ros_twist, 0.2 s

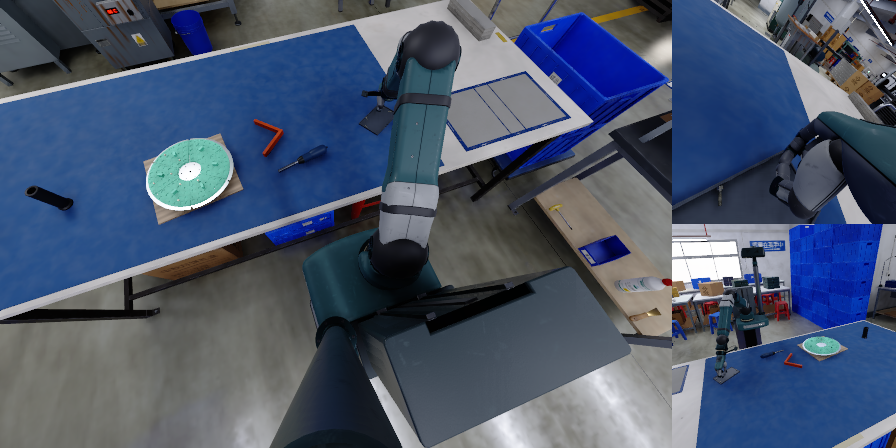R 680 -269 24, 8 3 -100, 86 -50 5, 0, tips 18 41 105, 19 54 107, 6 45 63. Base. Camera -7 155 716, 34 -12 -93, -33 -95 0

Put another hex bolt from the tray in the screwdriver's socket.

twist: {linear: {x: 0.007, y: 0.116, z: 0.141}, angular: {x: 0.00, y: -0.01, z: 0.17}}
gripper: {position: 0.000}
thumb: {thumb_x: 0.000, thumb_y: 0.000, thumb_z: 0.000}
index: {index_x: 0.000, index_y: 0.000, index_z: 0.000}
middle: {middle_x: 0.000, middle_y: 0.000, middle_z: 0.000}
cmd_vel: {linear: {x: 0.000, y: 0.000}, angular: {z: 0.00}}
